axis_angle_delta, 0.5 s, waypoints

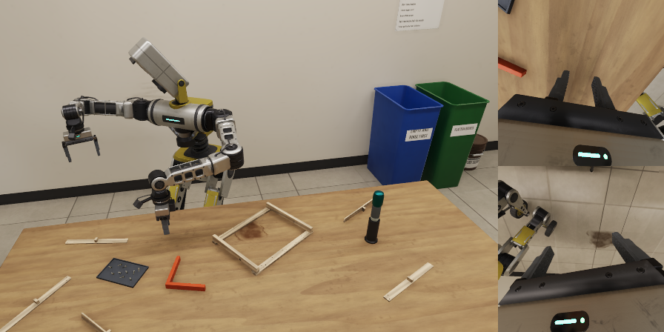R 363 -325 192, 0 0 -100, 76 -65 0, 110. L 518 202 59, 1 0 -100, -83 -56 -1, 43. Base. Camera 1364 944 931, -79 -36 -50, -40 92 -4

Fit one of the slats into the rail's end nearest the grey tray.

right position: 0.7 0.5 -0.1; rotation: 0.00 0.00 1.00 0.5
left position: -0.2 0.8 -0.2; rotation: -0.17 0.56 0.81 0.6
base: 11.5 0.0 0.0
